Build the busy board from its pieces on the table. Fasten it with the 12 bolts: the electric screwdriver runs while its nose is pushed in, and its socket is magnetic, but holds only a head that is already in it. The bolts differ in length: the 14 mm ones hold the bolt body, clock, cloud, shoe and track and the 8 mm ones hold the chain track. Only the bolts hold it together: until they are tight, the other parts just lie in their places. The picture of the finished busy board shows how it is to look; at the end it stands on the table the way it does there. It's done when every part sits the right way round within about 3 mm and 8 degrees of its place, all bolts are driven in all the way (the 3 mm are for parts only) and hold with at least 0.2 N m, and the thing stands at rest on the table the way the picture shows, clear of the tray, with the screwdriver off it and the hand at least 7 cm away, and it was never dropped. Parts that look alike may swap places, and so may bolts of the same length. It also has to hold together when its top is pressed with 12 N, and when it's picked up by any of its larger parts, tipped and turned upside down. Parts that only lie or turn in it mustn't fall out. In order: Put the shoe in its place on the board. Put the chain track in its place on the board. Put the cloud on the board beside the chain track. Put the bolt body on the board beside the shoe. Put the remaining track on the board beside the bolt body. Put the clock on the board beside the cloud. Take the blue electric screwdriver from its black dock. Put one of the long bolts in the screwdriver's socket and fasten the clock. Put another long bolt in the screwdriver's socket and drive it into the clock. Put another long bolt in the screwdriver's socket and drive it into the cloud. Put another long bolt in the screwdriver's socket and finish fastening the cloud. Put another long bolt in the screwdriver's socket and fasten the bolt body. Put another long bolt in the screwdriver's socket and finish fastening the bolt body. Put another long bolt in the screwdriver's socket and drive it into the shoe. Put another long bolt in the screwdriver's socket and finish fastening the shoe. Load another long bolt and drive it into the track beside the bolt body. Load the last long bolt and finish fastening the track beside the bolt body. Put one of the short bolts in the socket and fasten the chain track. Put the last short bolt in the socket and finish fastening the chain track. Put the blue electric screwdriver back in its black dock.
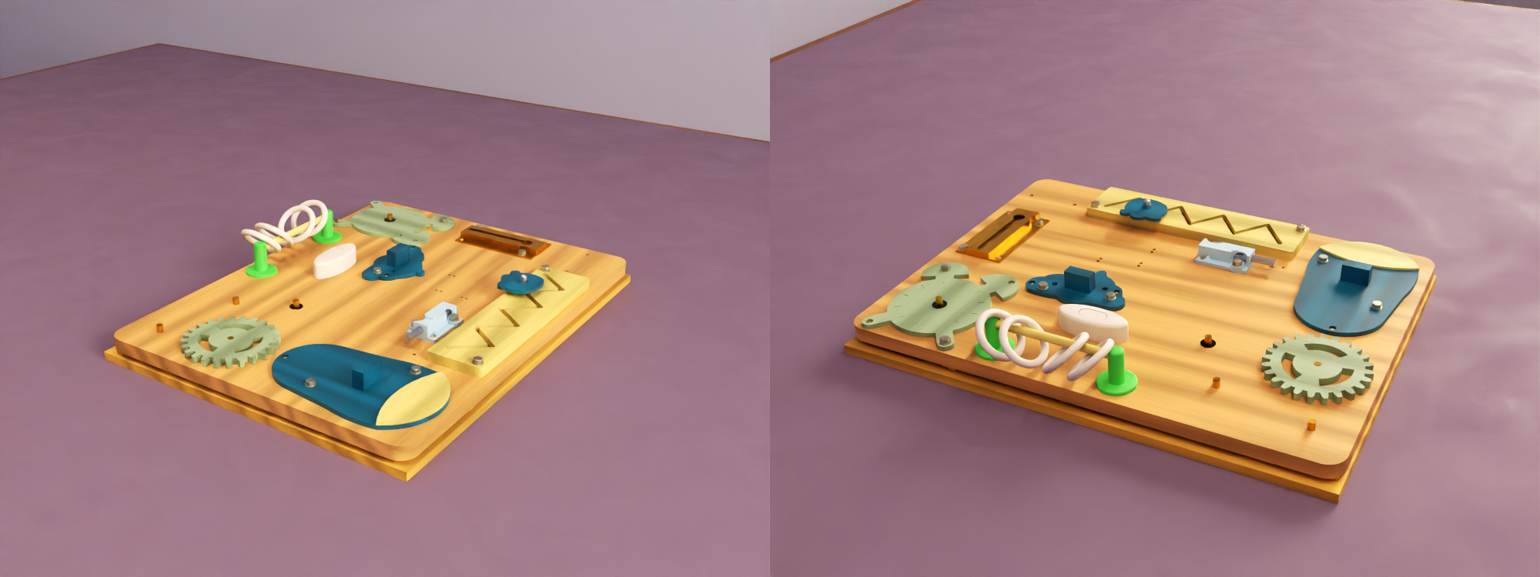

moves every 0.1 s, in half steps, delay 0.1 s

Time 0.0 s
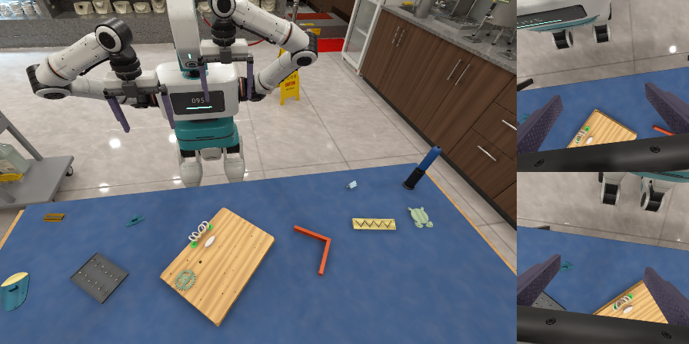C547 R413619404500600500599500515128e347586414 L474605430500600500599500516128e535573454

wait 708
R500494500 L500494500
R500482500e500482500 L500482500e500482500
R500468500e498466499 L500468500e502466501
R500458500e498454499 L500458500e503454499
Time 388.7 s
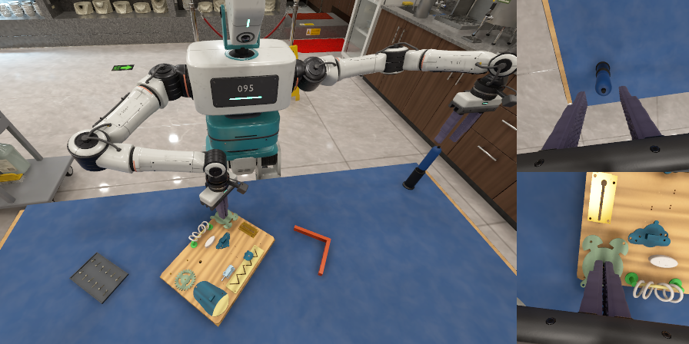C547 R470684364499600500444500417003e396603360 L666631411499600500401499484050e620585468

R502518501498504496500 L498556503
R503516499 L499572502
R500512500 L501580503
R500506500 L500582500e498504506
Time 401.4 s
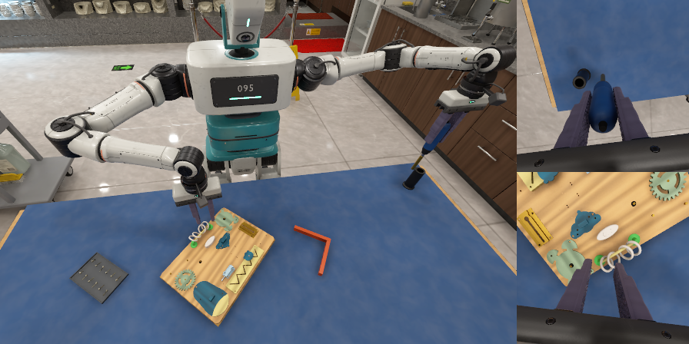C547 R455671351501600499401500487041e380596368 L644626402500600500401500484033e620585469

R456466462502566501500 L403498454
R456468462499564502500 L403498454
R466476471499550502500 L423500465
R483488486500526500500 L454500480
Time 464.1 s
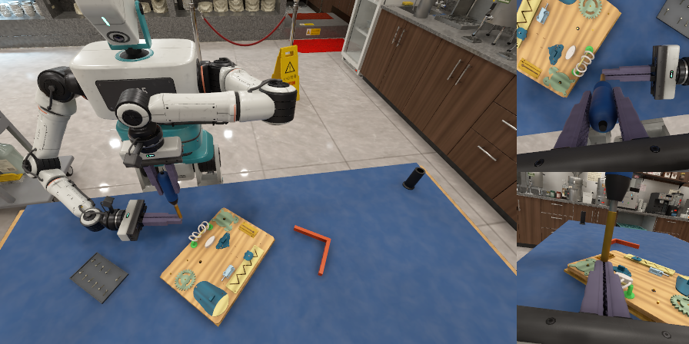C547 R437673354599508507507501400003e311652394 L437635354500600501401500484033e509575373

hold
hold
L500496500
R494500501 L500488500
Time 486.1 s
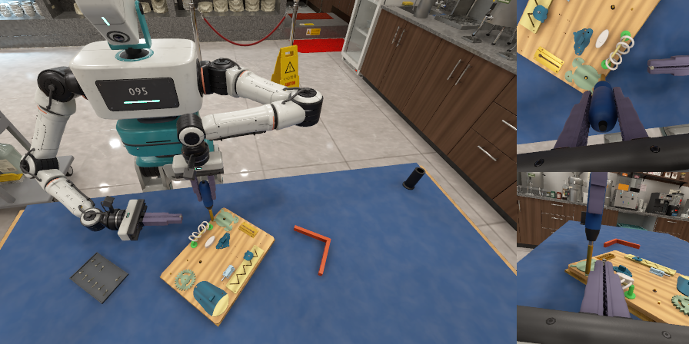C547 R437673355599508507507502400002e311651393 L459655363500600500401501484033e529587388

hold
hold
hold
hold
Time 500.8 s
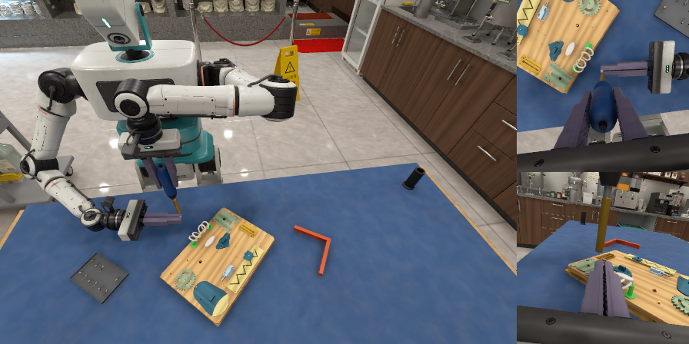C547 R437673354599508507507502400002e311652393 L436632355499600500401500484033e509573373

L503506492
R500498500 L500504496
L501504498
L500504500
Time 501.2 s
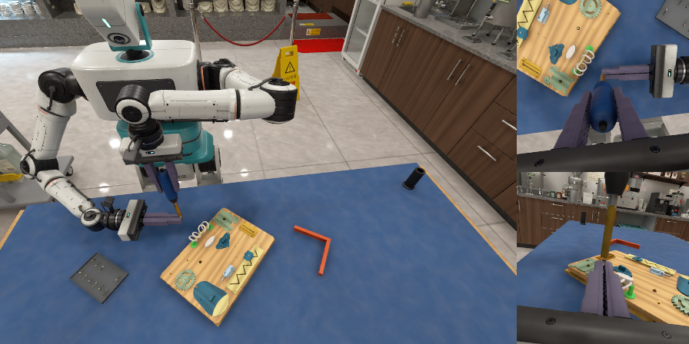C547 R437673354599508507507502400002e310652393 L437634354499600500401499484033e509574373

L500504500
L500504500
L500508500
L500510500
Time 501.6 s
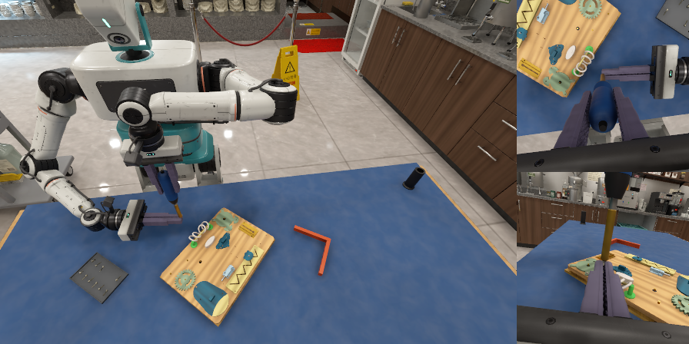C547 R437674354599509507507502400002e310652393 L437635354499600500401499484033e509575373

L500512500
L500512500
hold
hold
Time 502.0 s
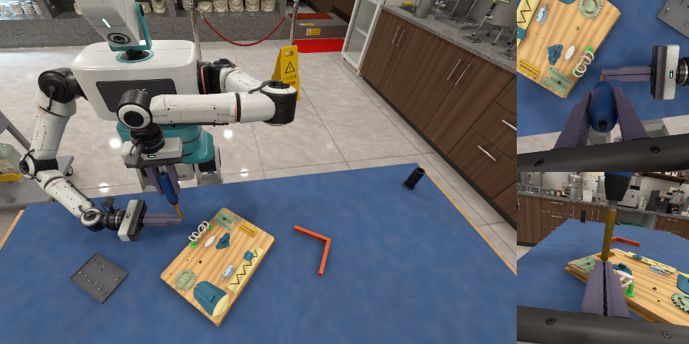C547 R437674354599509507507502400002e310652392 L437636354499600500401499484033e509576373

L501504503
L501498503
L500492500
L500496500
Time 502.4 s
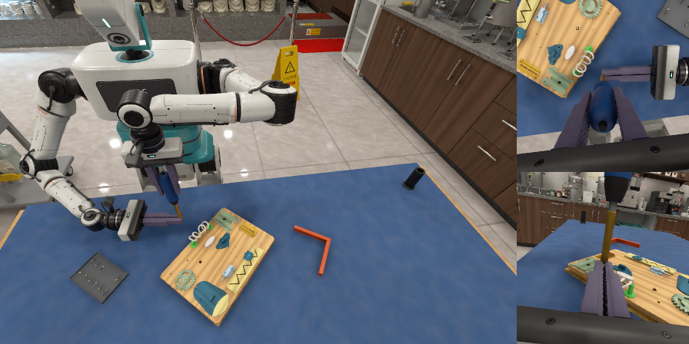C547 R437673354599509507507502400002e310652392 L437635354499600500401499484033e509575373

hold
hold
hold
hold
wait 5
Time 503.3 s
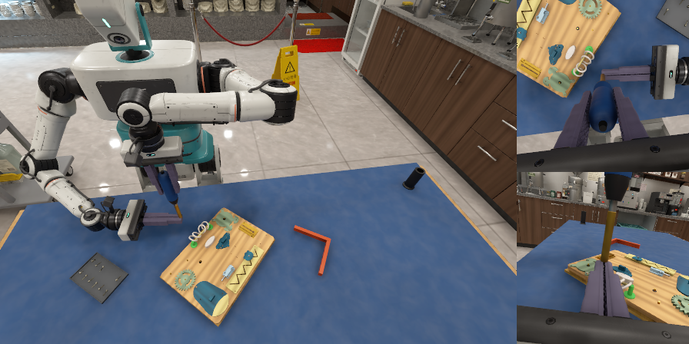C547 R437673354599509507507502400001e310652392 L437635354499600500401499484033e509575373

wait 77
R500500500500500500514
R500500500500500500510
hold
hold
hold
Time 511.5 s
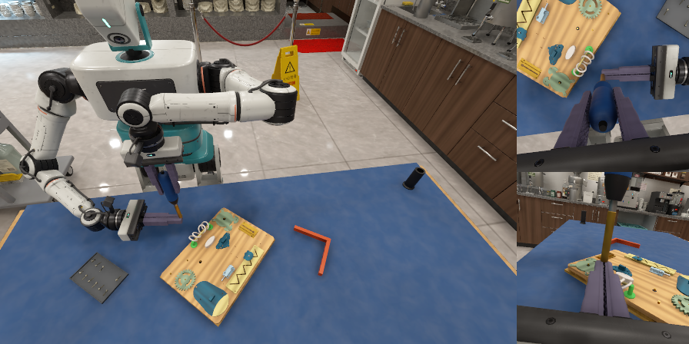C547 R437673354599509507507501400011e310652392 L437635354499600500401499484033e509575373

hold
R499498502 L500496500498500499500
R494498501 L500488500
R488500500 L503482499
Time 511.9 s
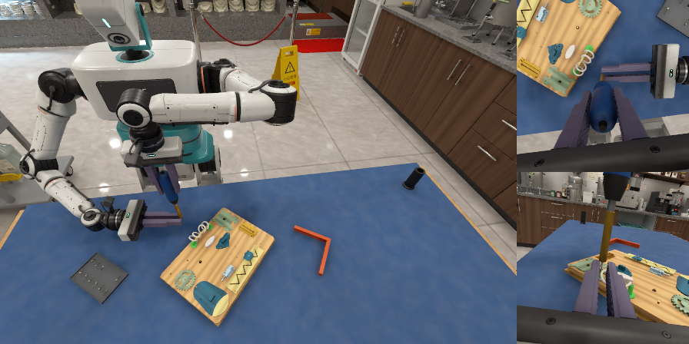C547 R437673354599509508507502400011e310652393 L437635354500600500401500484033e509575373

R477500499 L515476503
R467500496499500502503 L533478507
R466506490491496511500 L561496513e553500536
R465510480480492523500 L583514518
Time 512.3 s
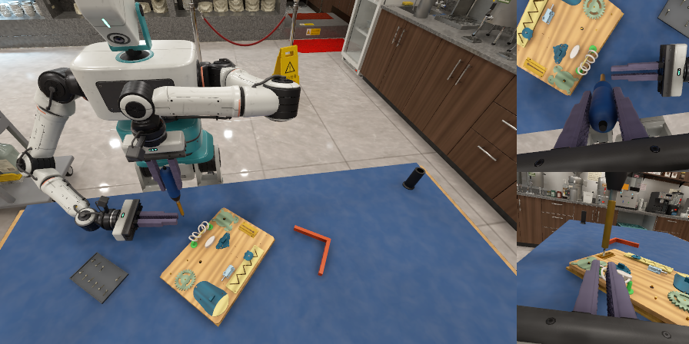C547 R431673354599510508508500400011e306649393 L442631355500600500401500484033e516574378

R452516464468490539500 L593522522
R433520452458486551496 L593522522
R422520447454480556500 L591520521
R422522447457476556500 L590524520
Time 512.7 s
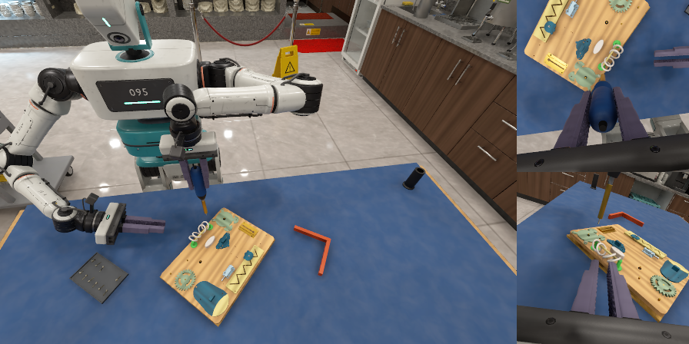C547 R419677345590543509520478405013e298632381 L462636360499600500401499484033e532580393

R433518452464478548500 L586534518501500498500
R447514464472480539500 L576540515e541522569
R463508476482486529500 L548542510
R473506483487488520500 L521538504
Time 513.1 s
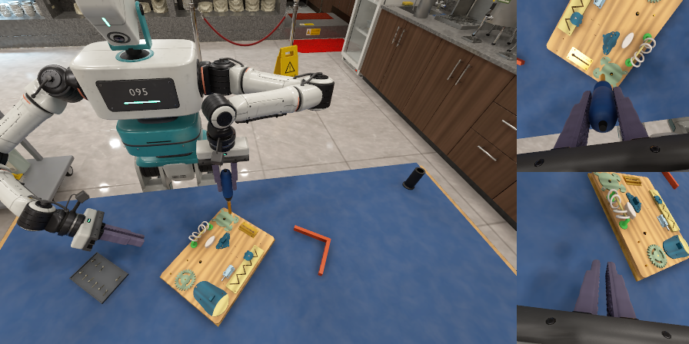C547 R406680336569572507544466417010e298623373 L480644363499600500401499484033e541585407

R461510475485482526500 L504522500
R444512461480474539500
R428512453476466551500 L500498500
R418514447476460559500
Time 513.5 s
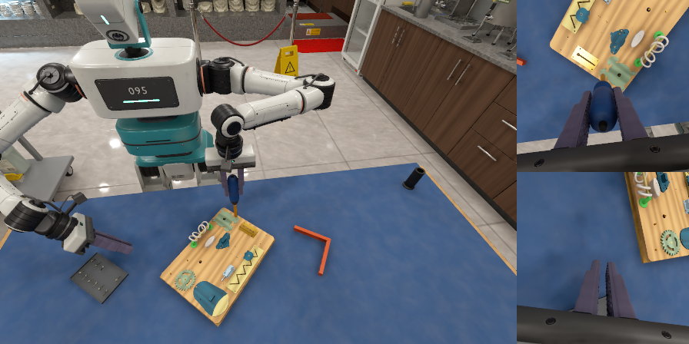C547 R396683329548587506565469430010e302618366 L481648363500600500401500485033e541586408

R415512443481456559500
R419510445485458557500
R441518462487470542500
R467526481494482525500
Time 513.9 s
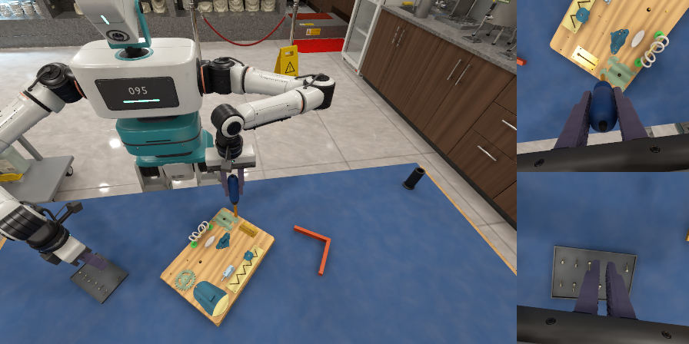C547 R378685318507600501590494457010e311613357 L481648363500600500401500484033e541586408

R485520493498492511500
R497508498
hold
hold
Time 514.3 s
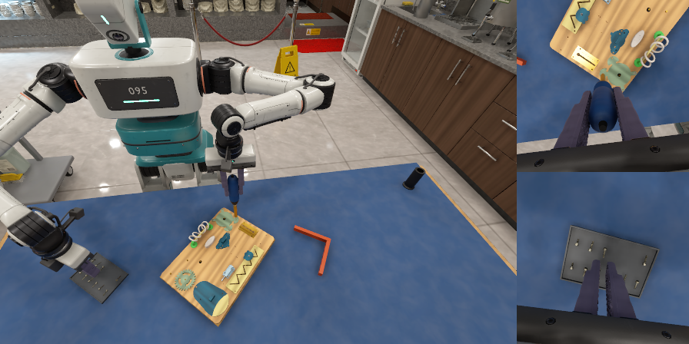C547 R375689316500600500593500462010e313614357 L481648363500600500401500484033e541586408

hold
hold
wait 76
L500500500
R503510507500502500500 L500506500
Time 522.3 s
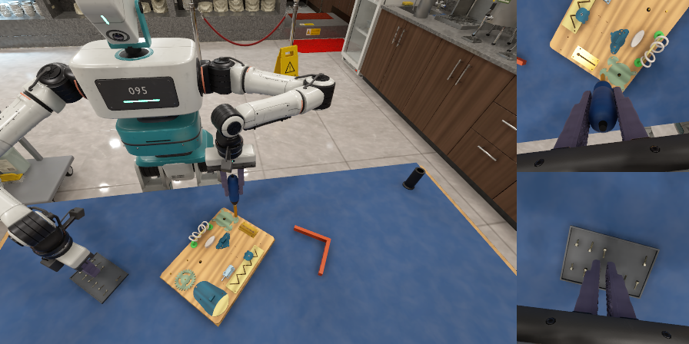C547 R375689316500600500593500462010e313614357 L481648363500600500401500484033e541586408

R504520512499506502500 L500512500
R504522512 L500510500
R501516506498502499500
R501512503 L500500500
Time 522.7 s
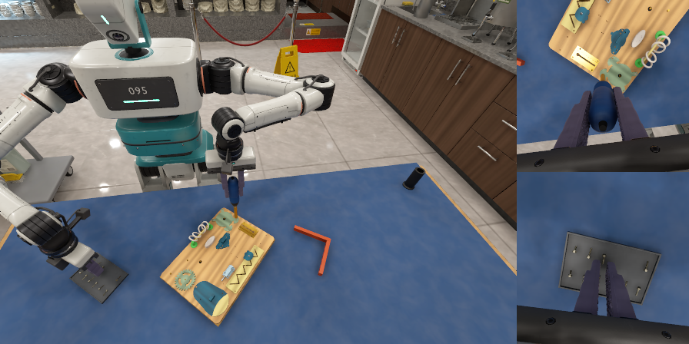C547 R376692318499600499592500460010e313615357 L481651363500600500401500484033e541587408

R499510502 L500502500
R500508500 L500504500
R500506500500500500497
L500502500
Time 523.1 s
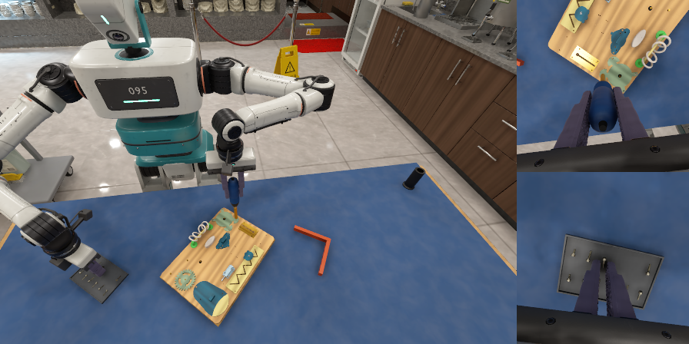C547 R376695318500600499591500459010e313616358 L481652363500600500401500484033e541587408

L500502500
hold
R499500502
R501500503
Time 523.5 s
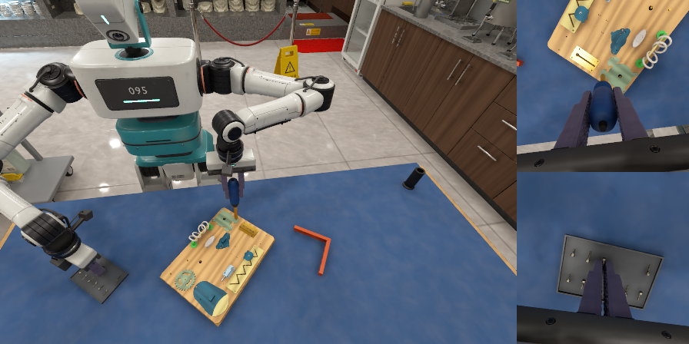C547 R376695318500600499591500459005e313616358 L481652363500600500401500484033e541588408

R501500506
R503500507
hold
R501500503
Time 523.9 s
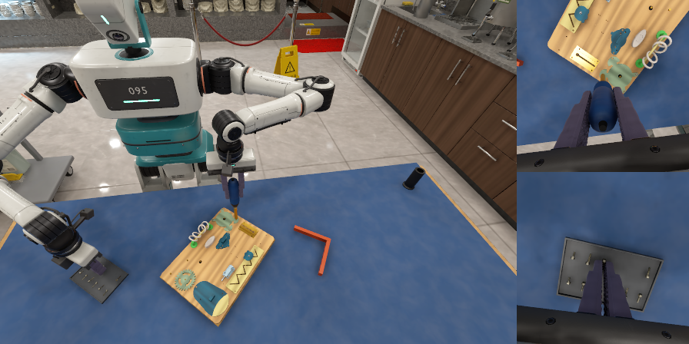C547 R376695319500600499591500459005e312616358 L481652363500600500401500484033e541588408

R502500501500500500495
R500500500
hold
hold
hold
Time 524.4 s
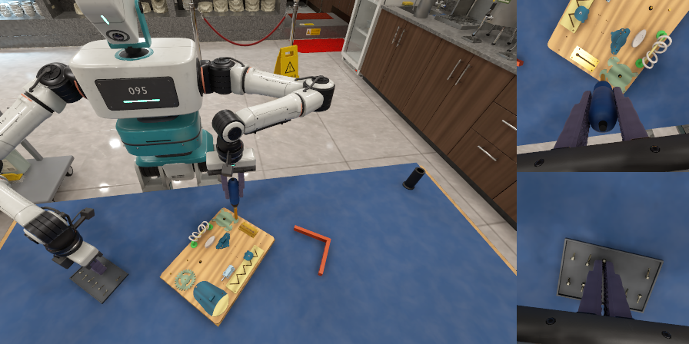C547 R376695320500600499591500460003e313616358 L481652363500600500401500484033e541588408

hold
hold
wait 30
L500500500
R500492500 L500502500
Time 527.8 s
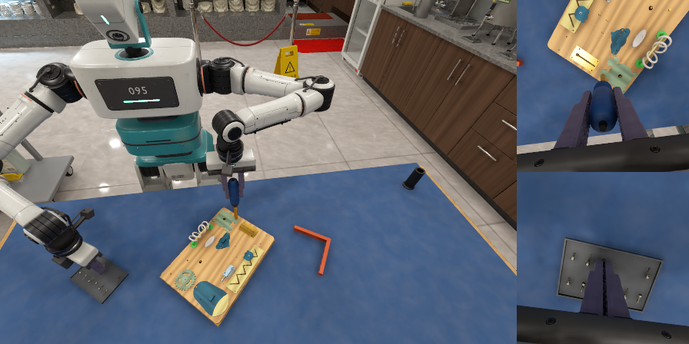C547 R376695320500600499591500459002e313616358 L481652363500600500401500484033e541588408

R503482502501502498500 L500506500
R518474509503508488500 L500508500
R536474521508516477500 L500506500
R561480535512528460500 L500508500
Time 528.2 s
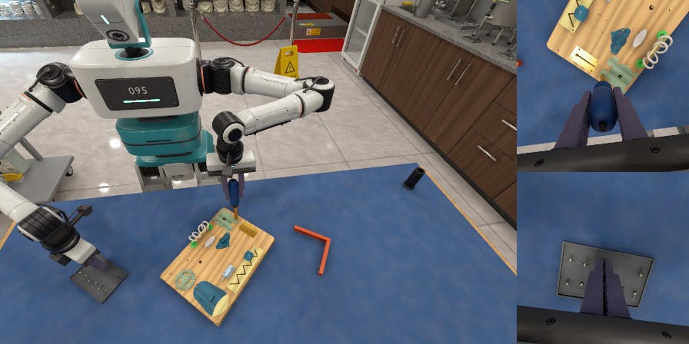C547 R381690322509600501588493454002e310616359 L481653363500600500401500484033e541588408

R582484546515538448500 L500510500
R591482551521542442500 L500510500
R590480549524540441500
R577482540524534449500
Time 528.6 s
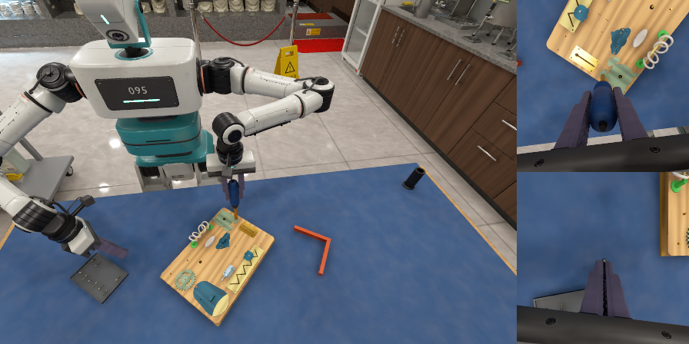C547 R399686332549587506562470428002e303622368 L481654363500600501401500484033e541588408

R562484533520526458500
R543490523514516471500
R530494517510510480500 L500508500
R538490522516512475500
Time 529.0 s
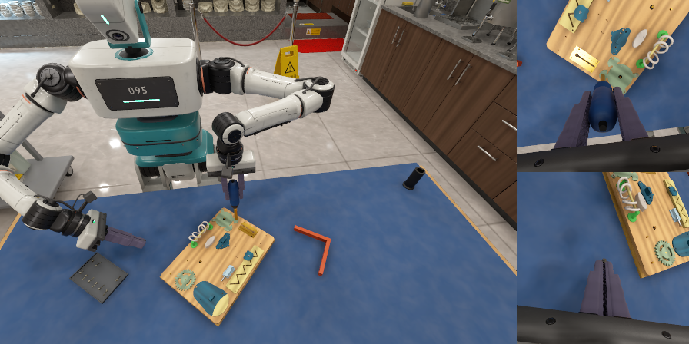C547 R409683338569572507544467416002e300626374 L481654363500600500401500484033e541588408

R553484532524518466500
R568478542534520455500
R579474546539522447500
R581474548543520444500
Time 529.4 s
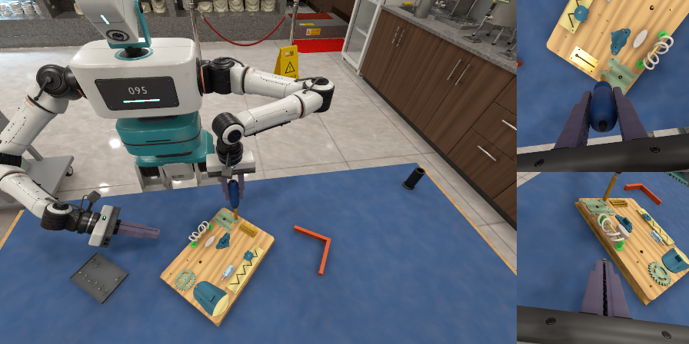C547 R424678346589544510521479405002e302636381 L481654363500600500401500484033e541588408

R573474545542516446500 L499508502
R557478534534512458500e540568552
R540486523524508470500
R521492511513504484500
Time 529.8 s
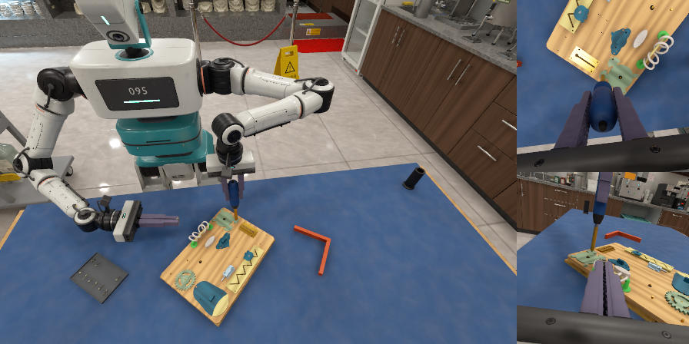C547 R436674354599511508508500400002e311651392 L481654363500600500401500484033e541589408

hold
L502508501
hold
hold
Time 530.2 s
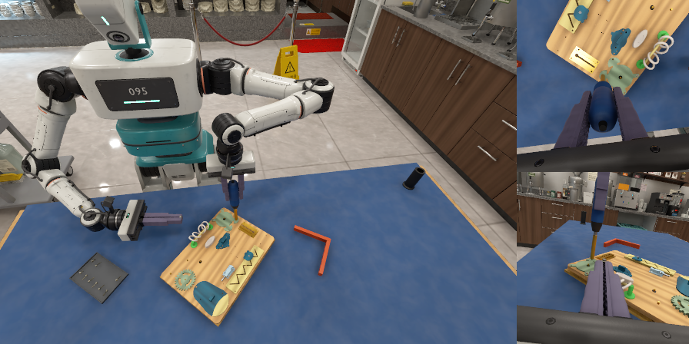C547 R437673354599509508508501400002e311652393 L481654363500600500401500484033e541589408

L499508502
hold
hold
hold
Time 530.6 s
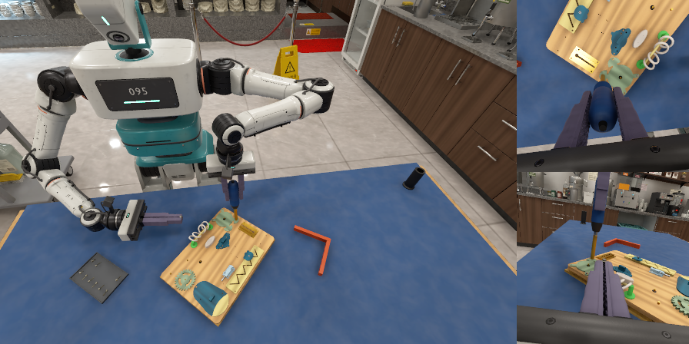C547 R437673354599509508508501400002e311652393 L481655363500600500401500484033e541589408

R500500500
hold
hold
L499508502
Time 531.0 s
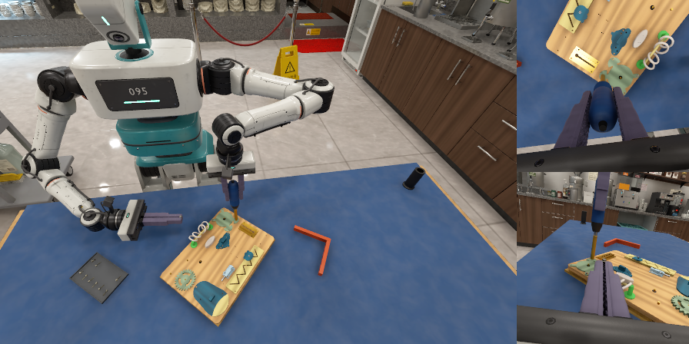C547 R437673354599509508508501400002e311652393 L481655363500600500401500484033e541589408

hold
hold
hold
hold
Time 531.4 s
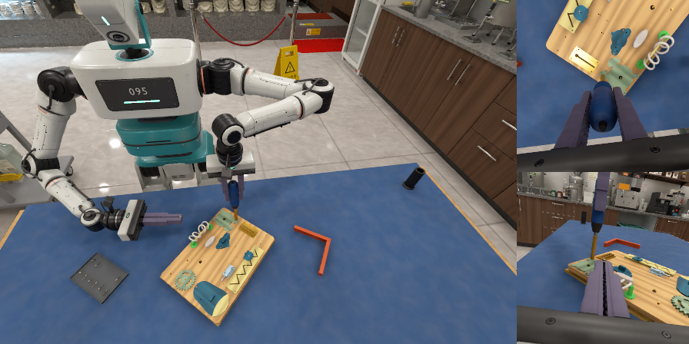C547 R437673354599509508508501400002e311652393 L481655363500600500401500484033e541589408

hold
L501508503
hold
L500508500
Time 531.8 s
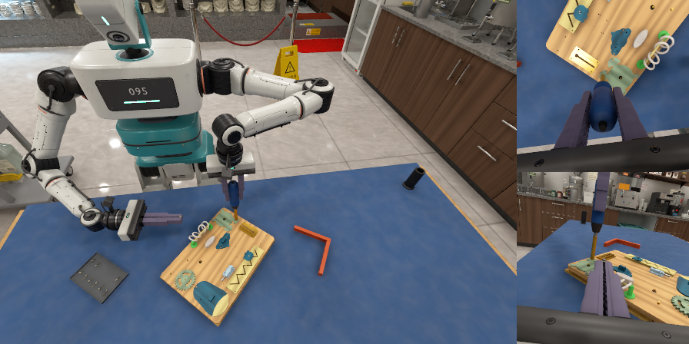C547 R437673354599509508508501400002e311652393 L481655363500600500401500484033e541589408

hold
hold
hold
hold
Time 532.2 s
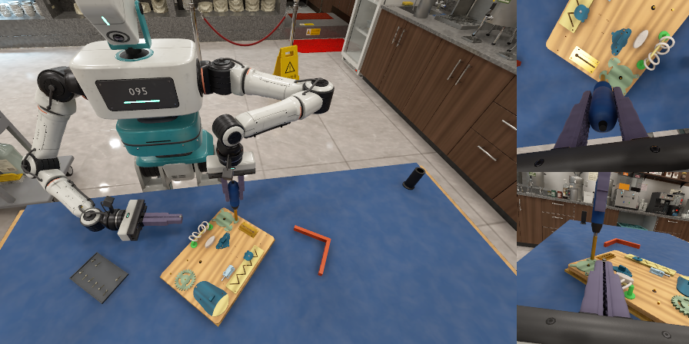C547 R437673354599509508508501400002e311652393 L481655363500600500401500484033e541589408

hold
L499506502500500500500
hold
hold
hold
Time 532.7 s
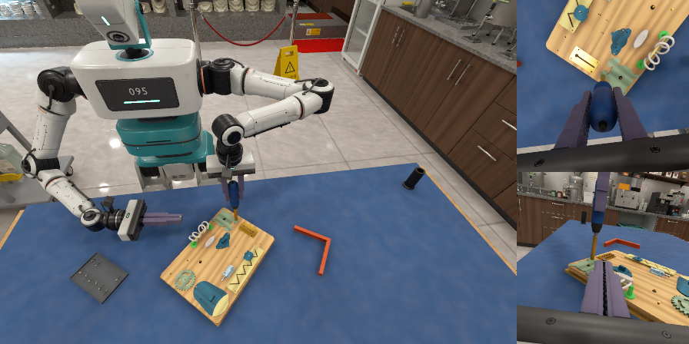C547 R437673354599509508508501400002e311652393 L481655363500600500401500484033e541589408

hold
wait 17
L502506501500498500500
L502502501500492500500
L502496501500486500500
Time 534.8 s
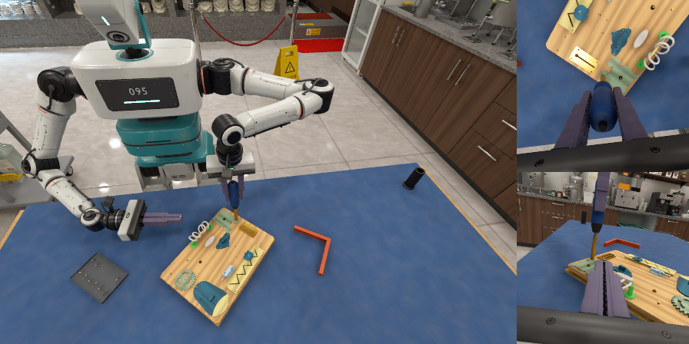C547 R437673354599509508508501400002e311652393 L481655363500600500401500483033e541589408

L500492500e500490500
L499488502
L499480502
L497474501
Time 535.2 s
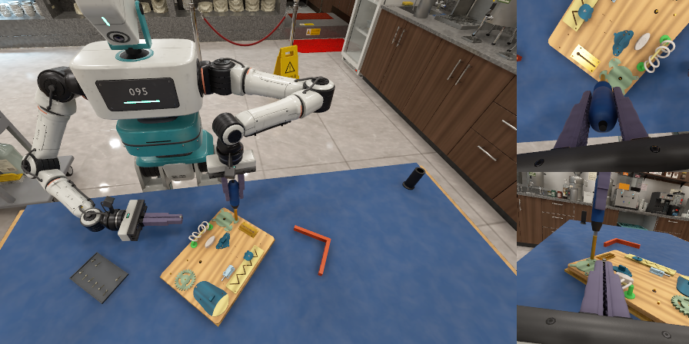C547 R437673354599509508508501400002e311652393 L481653364500600500402500478033e541587408

L491464496
L477454495
L449454491500502500500
L424458489500504500500
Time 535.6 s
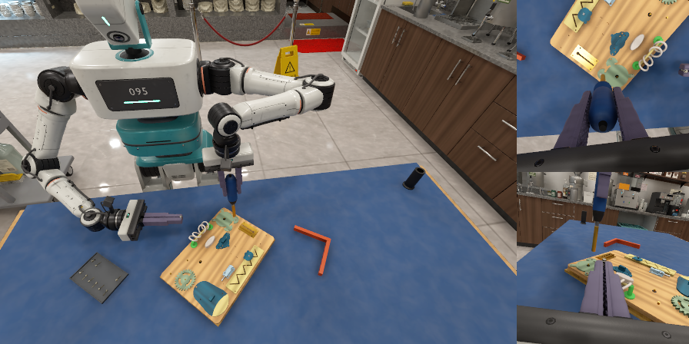C547 R437673354599509508508501400002e311652393 L477645363500600500402500478033e538584402

L412464486500504500500e447468420
L407466485502504501500
L409468486502504501500
L410468485499504502500
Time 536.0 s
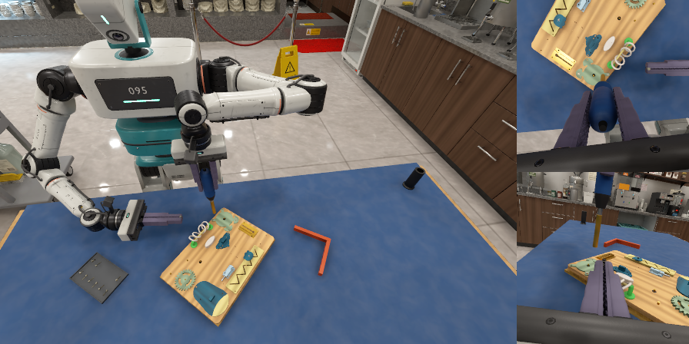C547 R437673354599509508508501400002e312651394 L458637360501600501402501481033e525577384

L410468485
L416472486499504502500
L437486490
L464500493
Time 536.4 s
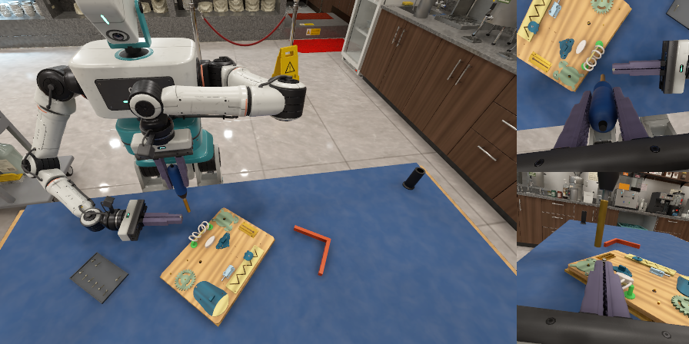C547 R437673354599509508508501400002e312651394 L439631356501600501401501484033e510573373

L485504497
hold
L500498500
hold
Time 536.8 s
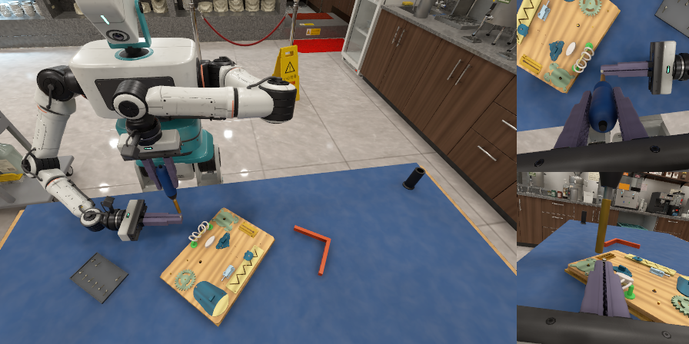C547 R437673354599509508508501400002e312651394 L436632356500600500401500484033e508573372

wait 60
L501500498
L503502492
L503504488
L502506489
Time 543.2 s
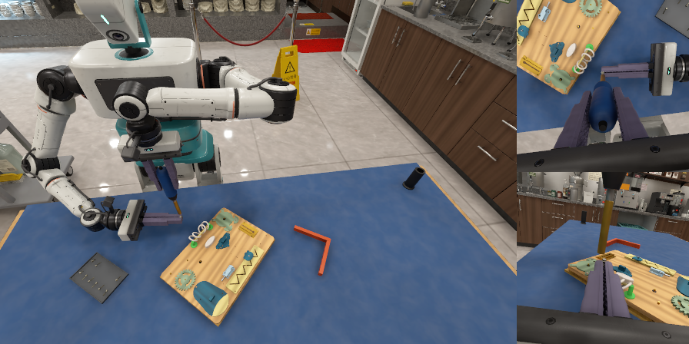C547 R437673354599509508508501400002e312651394 L437633354500600500401500484033e508574372

L502506494
L499504497
L500504500
L500504500
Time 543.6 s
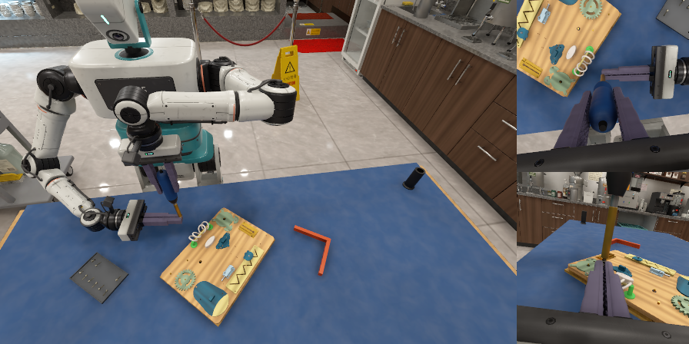C547 R437673354599509508508501400002e312651394 L437634354500600500401500484033e508575372

L500504500
L500506500
L500508500
L500510500
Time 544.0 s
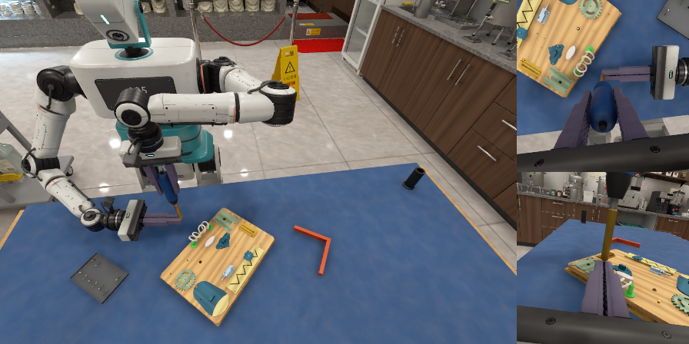C547 R437674354599510508508501400002e311651394 L437635353500600501401500484033e509576372

L499512502
hold
hold
hold
